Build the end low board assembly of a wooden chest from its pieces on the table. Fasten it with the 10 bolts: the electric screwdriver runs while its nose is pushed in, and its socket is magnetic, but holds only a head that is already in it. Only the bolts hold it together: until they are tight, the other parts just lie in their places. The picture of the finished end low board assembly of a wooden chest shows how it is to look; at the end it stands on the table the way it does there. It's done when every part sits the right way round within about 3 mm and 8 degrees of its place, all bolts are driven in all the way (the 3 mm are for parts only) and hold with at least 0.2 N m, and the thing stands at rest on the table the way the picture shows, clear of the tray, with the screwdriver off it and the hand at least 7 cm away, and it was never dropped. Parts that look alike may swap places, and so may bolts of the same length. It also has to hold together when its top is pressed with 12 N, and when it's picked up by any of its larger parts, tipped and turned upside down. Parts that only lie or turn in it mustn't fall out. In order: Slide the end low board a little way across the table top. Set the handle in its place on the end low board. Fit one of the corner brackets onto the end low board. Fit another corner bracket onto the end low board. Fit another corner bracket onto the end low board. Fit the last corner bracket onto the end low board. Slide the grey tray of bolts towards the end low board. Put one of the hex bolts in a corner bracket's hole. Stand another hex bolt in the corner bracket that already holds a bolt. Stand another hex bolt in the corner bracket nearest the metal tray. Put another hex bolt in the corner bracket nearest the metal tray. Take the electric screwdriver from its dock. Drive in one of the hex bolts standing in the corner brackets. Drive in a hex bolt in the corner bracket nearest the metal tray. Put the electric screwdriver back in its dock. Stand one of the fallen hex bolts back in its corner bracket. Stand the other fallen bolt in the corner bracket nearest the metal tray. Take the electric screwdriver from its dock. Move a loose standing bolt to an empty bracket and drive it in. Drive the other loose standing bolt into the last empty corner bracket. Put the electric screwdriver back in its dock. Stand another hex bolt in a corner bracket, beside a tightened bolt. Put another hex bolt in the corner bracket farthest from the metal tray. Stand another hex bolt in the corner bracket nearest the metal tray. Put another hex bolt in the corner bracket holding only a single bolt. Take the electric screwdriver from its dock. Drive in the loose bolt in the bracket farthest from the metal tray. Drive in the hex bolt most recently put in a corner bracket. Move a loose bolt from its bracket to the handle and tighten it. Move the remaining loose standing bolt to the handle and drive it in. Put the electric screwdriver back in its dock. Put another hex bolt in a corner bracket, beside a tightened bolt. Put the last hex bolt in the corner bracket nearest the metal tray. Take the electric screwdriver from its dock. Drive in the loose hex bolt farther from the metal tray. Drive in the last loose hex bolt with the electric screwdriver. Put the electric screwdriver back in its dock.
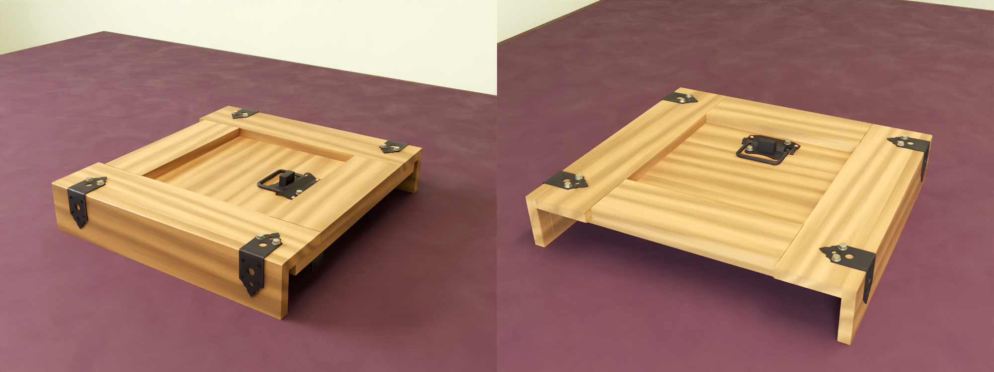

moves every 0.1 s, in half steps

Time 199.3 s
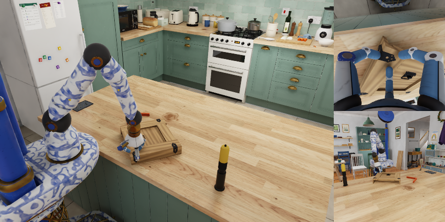C530 R457705502494598520465479591044t500470633i526515633m475515633e437566468

R496500493
R492500491
R488500492
R483500494
R483500494
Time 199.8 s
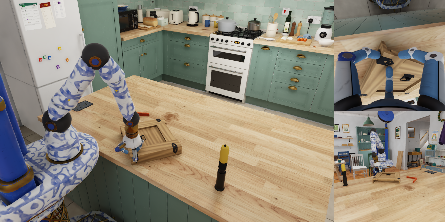C530 R454705500494598521465479591044t500470633i526515633m475515633e437566466

R487500498
R493500504
R495500507
R500500506
R503500503
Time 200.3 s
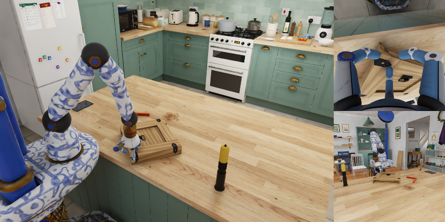C530 R453705500494598520465479591044t500470633i526515633m475515633e436565466

R504500502
R506500500
R507498502
hold
hold
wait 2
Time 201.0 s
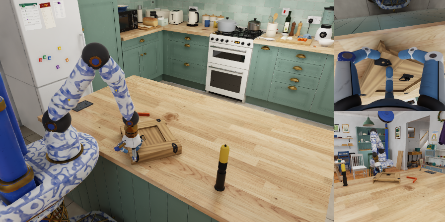C530 R454705501494598520465479591044t500470633i526515633m475515633e436566467

hold
hold
hold
hold
hold
hold
hold
hold
hold
hold
hold
hold
hold
hold
hold
hold
hold
hold
hold
hold
hold
hold
hold
hold
hold
R501500501
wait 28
Rt500500501
R500500500
R502500496
R502500493
